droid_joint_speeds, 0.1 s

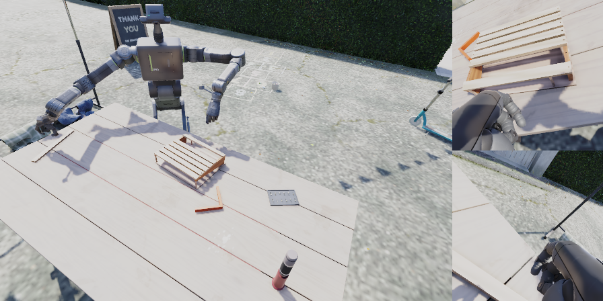R joints 47 54 -27 60 20 -97 98, 463 -662 80, 7 -4 -100, -36 -93 1, 27, tips 16 18 106, 16 76 107, 6 43 74, -10 40 66, -22 39 60. L joints 104 61 -114 101 92 -48 21, 481 267 128, -25 -7 -97, -91 37 20, 21, tips 16 -21 107, 17 -72 108, 6 -44 74, -10 -40 66, -21 -39 60. Torso joints 271. Base. Camera 1724 84 948, -74 18 -65, 20 98 5

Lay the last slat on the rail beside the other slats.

[-0.04, -0.13, -0.02, -0.37, -0.03, 0.18, -0.03, 0.72, 0.000, 0.000, 0.000, 0.000, 0.000, 0.000, 0.000, 0.000, 0.000, 0.000, 0.000, 0.000, 0.000, 0.000, 0.000, 0.00, 0.00, 0.00, 0.00, 0.00, 0.00, 0.00, 0.78, 0.000, 0.000, 0.000, 0.000, 0.000, 0.000, 0.000, 0.000, 0.000, 0.000, 0.000, 0.000, 0.000, 0.000, 0.000, 0.000, 0.000, 0.000, 0.00]
